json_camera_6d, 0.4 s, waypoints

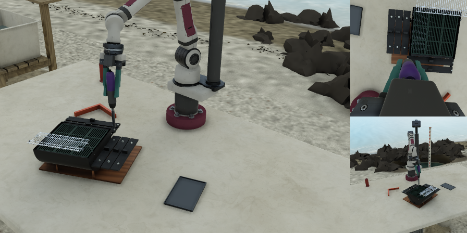R -222 -81 1372, -8 97 23, -97 -13 22, 29. Camera 839, 1 -87 -49
{"arm": {"position": [-0.222, -0.081, 1.372], "rotation": [-0.241, 0.208, -0.948, -0.967, -0.133, 0.216], "gripper": 0.029}}

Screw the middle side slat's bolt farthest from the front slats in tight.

{"arm": {"position": [-0.221, -0.080, 1.309], "rotation": [-0.241, 0.210, -0.948, -0.967, -0.133, 0.216], "gripper": 0.000}}
